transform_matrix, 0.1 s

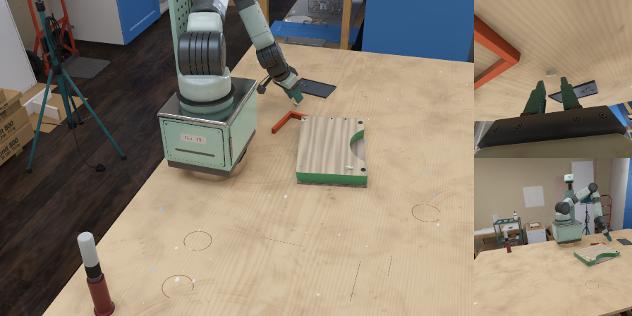R 148 402 800, 29 41 -86, -82 57 0, 31. Camera 557 -1236 1749, -30 75 -58, 94 34 -5
matrix: -0.492 -0.821 0.289 0.148 -0.711 0.571 0.411 0.402 -0.503 -0.003 -0.864 0.800; gripper: 0.031

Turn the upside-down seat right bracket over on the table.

matrix: -0.488 -0.817 0.307 0.148 -0.691 0.576 0.437 0.400 -0.534 0.001 -0.846 0.788
